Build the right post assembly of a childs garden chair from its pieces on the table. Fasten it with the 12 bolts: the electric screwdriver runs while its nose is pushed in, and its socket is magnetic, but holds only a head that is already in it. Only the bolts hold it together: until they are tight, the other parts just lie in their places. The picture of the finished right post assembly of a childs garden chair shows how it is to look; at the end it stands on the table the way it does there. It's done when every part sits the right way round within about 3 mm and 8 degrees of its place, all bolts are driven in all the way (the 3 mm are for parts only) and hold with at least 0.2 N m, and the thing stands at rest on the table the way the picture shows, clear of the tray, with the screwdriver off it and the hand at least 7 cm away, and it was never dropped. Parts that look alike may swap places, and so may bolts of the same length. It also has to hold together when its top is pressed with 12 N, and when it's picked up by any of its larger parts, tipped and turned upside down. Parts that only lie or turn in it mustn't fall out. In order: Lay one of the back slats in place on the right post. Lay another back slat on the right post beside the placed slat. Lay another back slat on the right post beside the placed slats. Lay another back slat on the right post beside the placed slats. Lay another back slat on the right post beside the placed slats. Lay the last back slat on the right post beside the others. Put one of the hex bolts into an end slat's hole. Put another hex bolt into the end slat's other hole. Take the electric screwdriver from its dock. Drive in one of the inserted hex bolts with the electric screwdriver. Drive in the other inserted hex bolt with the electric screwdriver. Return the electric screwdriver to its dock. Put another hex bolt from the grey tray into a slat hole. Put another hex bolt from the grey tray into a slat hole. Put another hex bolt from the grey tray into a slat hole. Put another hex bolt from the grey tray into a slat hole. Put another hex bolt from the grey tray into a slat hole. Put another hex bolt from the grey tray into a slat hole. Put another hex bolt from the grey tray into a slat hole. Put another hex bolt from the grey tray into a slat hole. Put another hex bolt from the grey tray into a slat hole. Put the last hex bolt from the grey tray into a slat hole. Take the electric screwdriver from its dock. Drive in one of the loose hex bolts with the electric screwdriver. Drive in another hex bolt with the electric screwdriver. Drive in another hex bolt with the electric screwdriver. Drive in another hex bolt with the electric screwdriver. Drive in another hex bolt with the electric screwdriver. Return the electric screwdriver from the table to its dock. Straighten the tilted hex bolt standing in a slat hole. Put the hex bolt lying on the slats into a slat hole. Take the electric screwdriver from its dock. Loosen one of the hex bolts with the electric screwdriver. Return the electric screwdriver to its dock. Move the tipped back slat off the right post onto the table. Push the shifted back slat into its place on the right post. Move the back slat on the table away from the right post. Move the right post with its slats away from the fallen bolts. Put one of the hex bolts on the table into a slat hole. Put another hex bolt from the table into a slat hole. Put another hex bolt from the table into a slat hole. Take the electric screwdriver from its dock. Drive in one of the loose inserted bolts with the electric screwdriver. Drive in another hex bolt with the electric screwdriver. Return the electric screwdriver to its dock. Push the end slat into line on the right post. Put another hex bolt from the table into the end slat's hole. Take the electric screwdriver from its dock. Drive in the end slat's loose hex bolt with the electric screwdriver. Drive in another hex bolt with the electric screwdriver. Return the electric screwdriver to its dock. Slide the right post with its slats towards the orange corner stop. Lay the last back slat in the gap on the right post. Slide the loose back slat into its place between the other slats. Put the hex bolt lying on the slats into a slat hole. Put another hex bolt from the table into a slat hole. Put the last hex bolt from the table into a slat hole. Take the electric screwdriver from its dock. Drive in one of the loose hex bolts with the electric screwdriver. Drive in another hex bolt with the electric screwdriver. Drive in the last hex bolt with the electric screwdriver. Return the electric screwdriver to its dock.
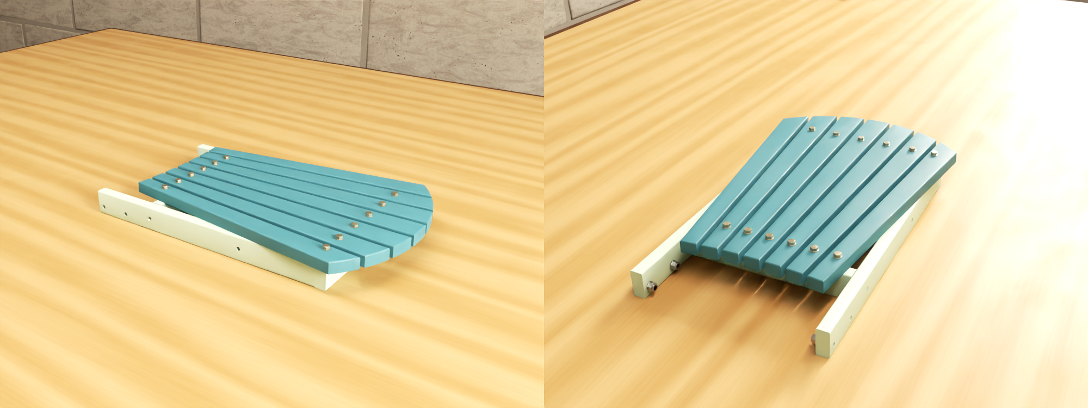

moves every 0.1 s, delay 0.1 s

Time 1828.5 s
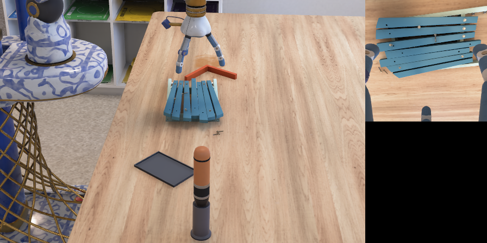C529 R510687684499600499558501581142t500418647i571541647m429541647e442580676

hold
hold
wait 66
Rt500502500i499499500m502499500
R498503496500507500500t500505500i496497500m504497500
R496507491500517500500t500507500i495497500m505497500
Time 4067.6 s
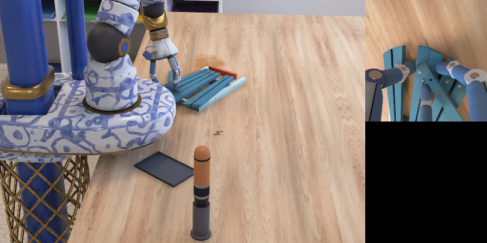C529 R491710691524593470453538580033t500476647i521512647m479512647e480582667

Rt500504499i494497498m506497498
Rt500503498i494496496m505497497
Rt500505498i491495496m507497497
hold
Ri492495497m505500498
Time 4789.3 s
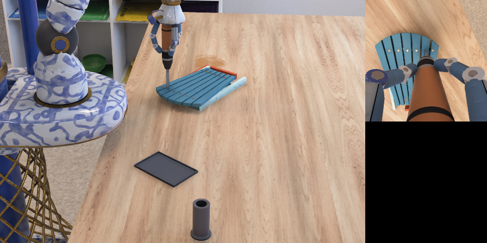C529 R489683700494600496463502593030t500477646i525507647m488516644e455574648

Rt498520490
Rt498520490
Rt498521490
Rt498521490
Rt498521490m522484483
Rt498520490
Rt498520490
Rt498520490
Rt498521490
Rt498521490
Rt498521490
Rt498521490
Rt498521490
Rt498520490
Rt498520490
Rt498520490
R499500499t498521490
R499502499t498521490
R500504500t498521490
R500507500t498521490
R500506500t498521490m522483483
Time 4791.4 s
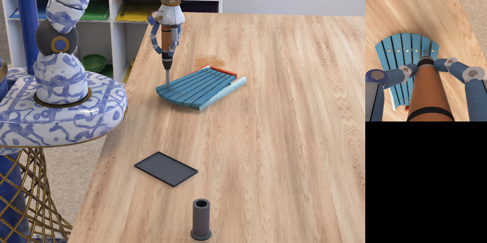C529 R489684700494600496463502593030t500477646i525507647m488516644e455574648

R500506500t498521489
R499506500t498521490i468493485m517480485
R499507500t499520490i468499486m513477486
R500508500t499520491i469498487
R500509500t500520490i468495485m511479490
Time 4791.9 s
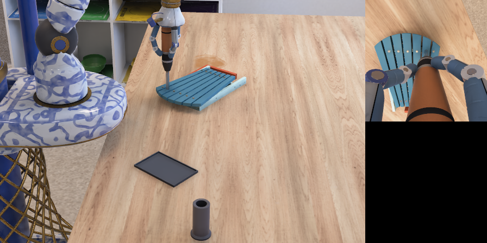C529 R489685700495600495463502593030t500478646i527502646m493519642e456574649

Rm511479490
Ri468495485
R500510500
hold
hold
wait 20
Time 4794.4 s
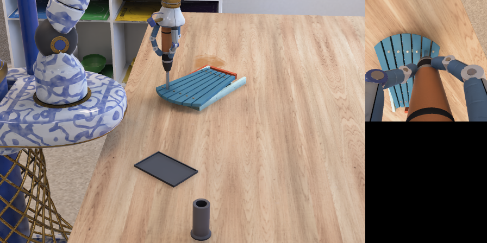C529 R489685700494600495463502593030t500478646i526502646m493519643e456575649

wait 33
R500511500t500513494i480494491m509488493
Rt500503499i495499499m502497499
Rt500499500i500501500m499500500
Rt500499500i501501500m499500500
Rt500499500i501502500m498500500
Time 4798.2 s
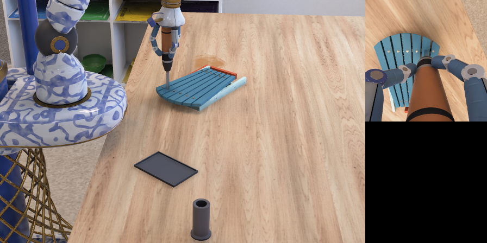C529 R489685700494600496463502593034t500476646i529502646m492520643e456575649

Rt500498500i501502500m497501500
Rt500495500i502506500m490502502
Rt500494500i500509501m487498503
Rt500496500i498509501m488497503
Rt500499500i497507500m491496502
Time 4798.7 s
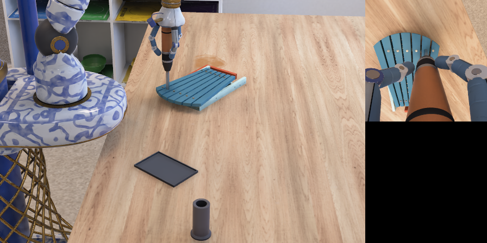C529 R489685700495600496463502593043t500470646i530509646m481519645e456574648

Rm495497501
Rm497498501
Ri499501500
Rm499500500
hold
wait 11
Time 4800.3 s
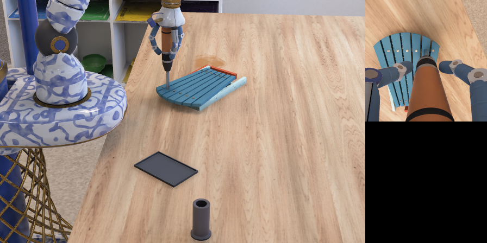C529 R489685700495600496463501593045t500469646i526515646m474516646e456574648

hold
Rt500501500m500499500
Rt500506500i495497500m505496500
Rt500511500i491495500m509494500
Rt500504499i494497498m506497498
Rt500509495i485492493m513493493
Rt500517491i476486486m520488487
Rt500520490i472484483m522487486
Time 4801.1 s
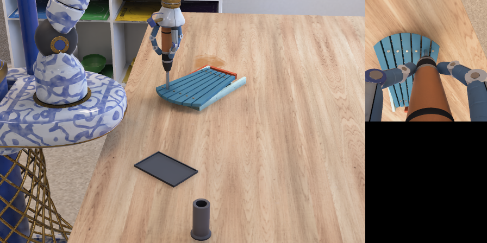C529 R489685700494600496463502593031t500475646i523513646m483510644e456575648

Rm520488487
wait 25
R500509499
R500505499
R503502498500500502500
R510500496502500508500
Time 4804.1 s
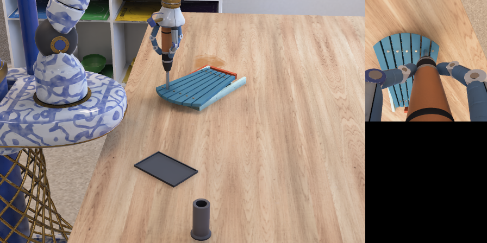C529 R489685700494600496463501593029t500476645i522513646m484509643e456574648

R516500495504500512500
R519502494505500515500
R519503493505500515500
R519505493505500515500
R516505494504500512500i474484484m521489487
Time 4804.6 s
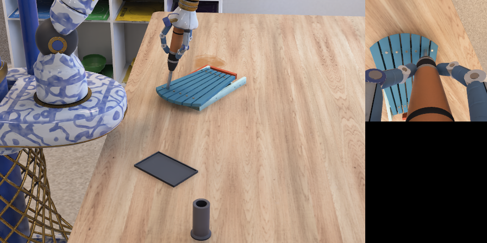C529 R497685698471596502464487593029t500476645i521513646m484509644e471584644

R509502497502500507500
R503498499
R500494500i475483483
R500489500499500497500
R498485499497500493500
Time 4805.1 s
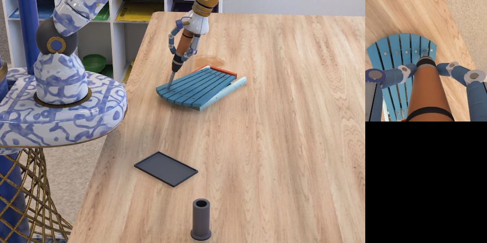C529 R500685697462593504466482592029t500476645i521513646m484509644e475587643

R496486498496500489500
R497489496495500487500
R499493495495500487500
R501496495495500487500
R501498495496500488500
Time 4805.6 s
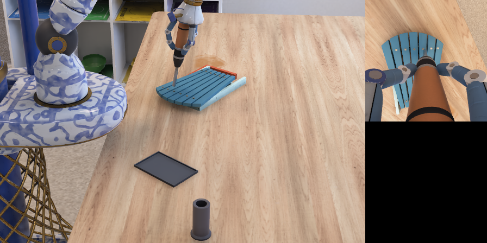C529 R500680695483598498464496593029t500476645i521513646m484509644e462577644

R501501496497500491500
R501503497498500495500
hold
hold
Rm522490486
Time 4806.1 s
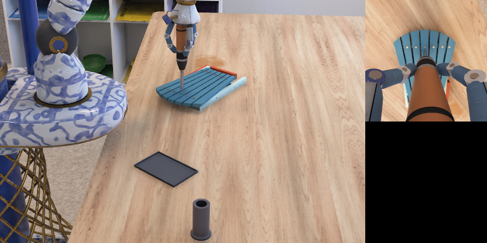C529 R501681694494600495463503593029t500476645i521513646m484509644e459575645

Ri475483484
hold
hold
hold
hold
Ri475482484
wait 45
Ri475482484
hold
hold
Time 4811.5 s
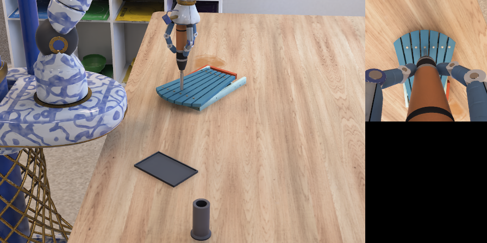C529 R501681694494600495463503593029t500476645i521513646m484509644e459575645

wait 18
Rm522489485
hold
hold
hold
hold
hold
hold
hold
hold
hold
hold
hold
hold
hold
hold
hold
R499500498
R497502496
R497502495
R497502496
R499501498
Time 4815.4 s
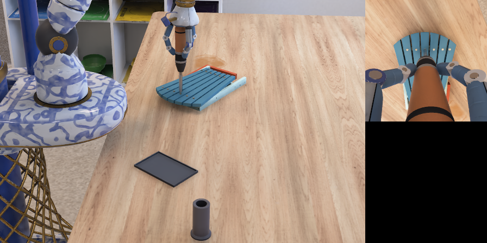C529 R500683692494600495463503593029t500476645i522513646m484509644e459575645

R500501499
R500500500
R500500500
hold
hold
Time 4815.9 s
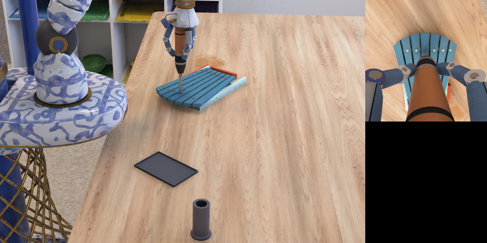C529 R500684692494600495463503593029t500476645i522513646m484509644e459575645

R499499500
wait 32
Rt499518491
hold
hold
Ri475483484
hold
hold
Rt499518491
hold
hold
Rm522488485
hold
R500500499
R500503499
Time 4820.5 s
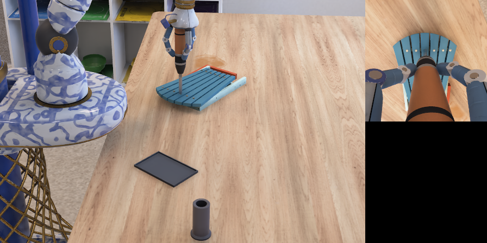C529 R500684692494600495463503593029t500476645i521513646m484509644e459575645

R500506500
R500507500
R500507500
R499506499t499519491m520487485
R498508499i470488483m518486486
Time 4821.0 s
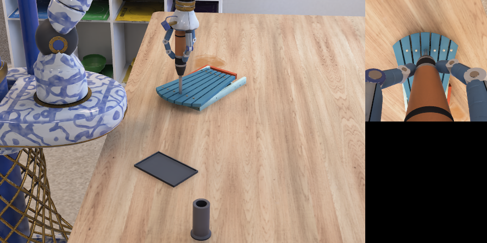C529 R500685692495600495463503593029t500476645i524511646m486510643e460576645

R500509499i472486483
Rm518488487
hold
R499510500
hold
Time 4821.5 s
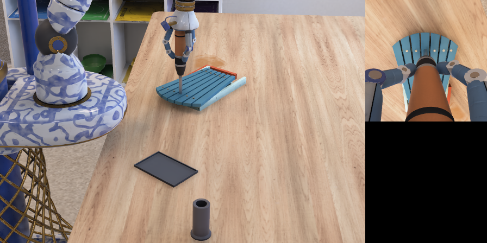C529 R500685692494600495463503593029t500476645i523512646m485510643e460576645

hold
R500510499
hold
hold
hold
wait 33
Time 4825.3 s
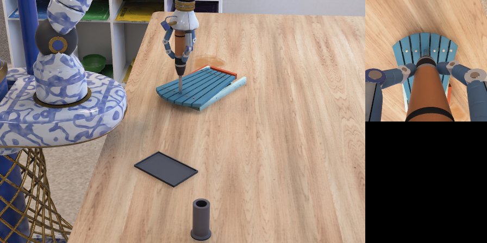C529 R500685692494600495464503593029t500476645i523512646m485509643e460576645

hold
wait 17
R500509499
R500504499
R501500498501500502500
R508499495504500506500
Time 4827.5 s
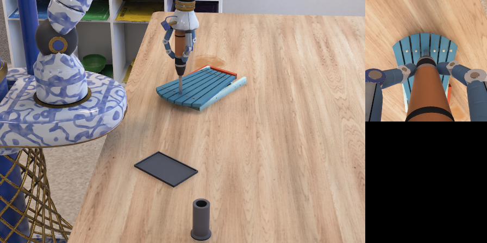C529 R500685692493600495463502593029t500476645i522512646m485509643e460576645

R514498491506500511500
R517501490507500513500m520489487
R517503490508500514500i474484484
R516504490508500513500
R515504490507500512500
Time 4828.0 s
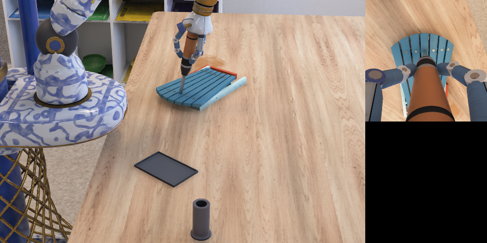C529 R507685688471595506465483592029t500476645i521513646m484509644e472584638

R509502494504500507500
R503498499
R500494500i475483484
R498490501499500498500
R493487502498500494500m521490487
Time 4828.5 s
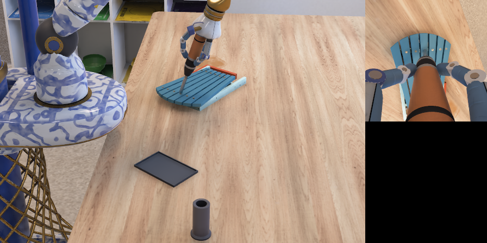C529 R509684687466593509466478592029t500476645i521513646m484509644e475586636

R487486505496500490500i475483484
R484485505496500488500
R484486505496501488500
R485486505496501488500
R485487506495500488500
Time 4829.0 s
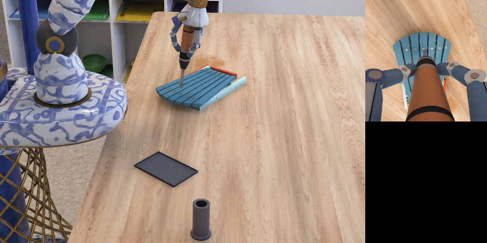C529 R503678689484599505464489593029t500476645i522513646m484509644e463577638

R484488506495500488500
R488490502496500490500i475482484
R499492493498501494500
R510494483499502499500
R518494475500503501500
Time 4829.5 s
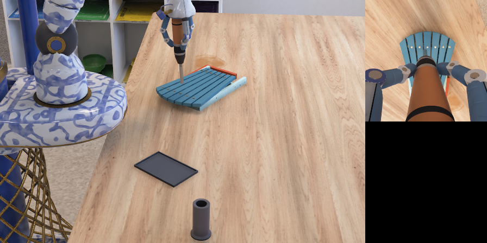C529 R500673687500600499465501594029t500476645i522513646m484509644e449569639

R522493469500503501500
R526492463500504501500
R529491460499504501500
R531491458499504500500
R531491457499504500500m521490487
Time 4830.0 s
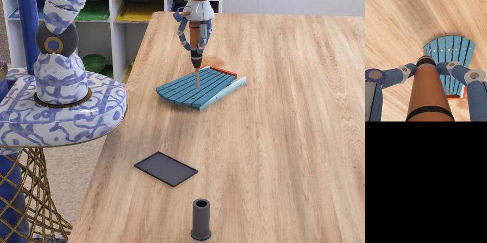C529 R515670669498600499471500596029t500476645i522513646m484509644e453570633

R529492456500504501500
R527493456500504501500
R524495454499504500500
R520496452499504500500
R516497450499504500500
